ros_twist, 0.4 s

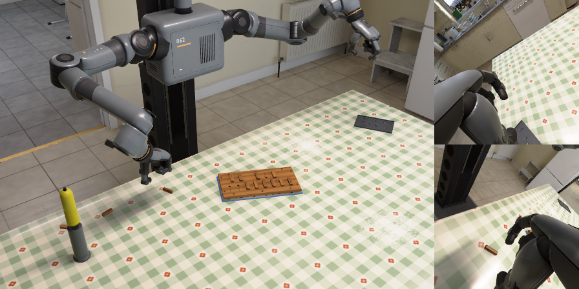R 448 -377 98, 1 -1 -100, -33 94 -2, 28, tips 17 16 108, 27 77 109, 6 44 75, -13 40 66. L 536 453 314, 1 0 -100, -97 -26 0, 29, tips 17 -15 108, 27 -78 109, 6 -44 75, -13 -40 67. Base. Camera 1477 -869 950, -68 48 -55, 59 81 -2

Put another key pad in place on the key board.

right_twist: {linear: {x: -0.053, y: -0.221, z: -0.007}, angular: {x: 0.02, y: 0.00, z: -0.46}}
right_gripper: {position: 0.029}
right_thumb: {thumb_x: 0.000, thumb_y: 0.000, thumb_z: 0.000}
right_index: {index_x: 0.000, index_y: 0.000, index_z: 0.000}
right_middle: {middle_x: 0.000, middle_y: 0.000, middle_z: 0.000}
right_ring: {ring_x: 0.000, ring_y: 0.000, ring_z: 0.000}
left_twist: {linear: {x: 0.000, y: 0.000, z: 0.000}, angular: {x: 0.00, y: 0.00, z: 0.00}}
left_gripper: {position: 0.030}
left_thumb: {thumb_x: 0.000, thumb_y: 0.000, thumb_z: 0.000}
left_index: {index_x: 0.000, index_y: 0.000, index_z: 0.000}
left_middle: {middle_x: 0.000, middle_y: 0.000, middle_z: 0.000}
left_ring: {ring_x: 0.000, ring_y: 0.000, ring_z: 0.000}
cmd_vel: {linear: {x: 0.000, y: 0.000}, angular: {z: 0.000}}
